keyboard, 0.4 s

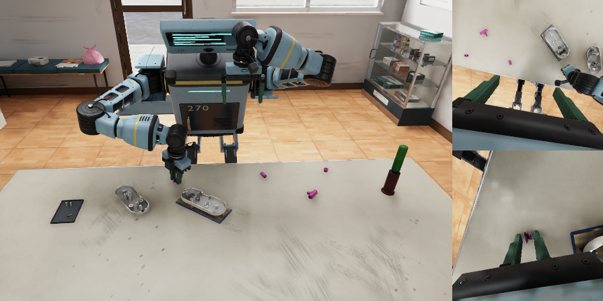R -197 768 1000, -11 99 9, 76 14 -63, 23. L 57 422 988, 0 100 0, -100 0 -6, 110. Camera 785, 0 54 84, 100 0 0

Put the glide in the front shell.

R> f1 x23
